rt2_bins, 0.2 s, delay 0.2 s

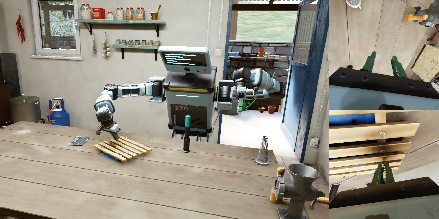R 441 -414 73, -51 14 -85, -30 -95 3, 8. L 457 330 328, 42 0 -91, 91 0 42, 44. Base. Camera 1877 246 691, -94 -22 -26, -24 97 3

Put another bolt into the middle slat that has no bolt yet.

0 128 128 125 128 128 129 254 128 128 128 128 128 128 154 128 128 128
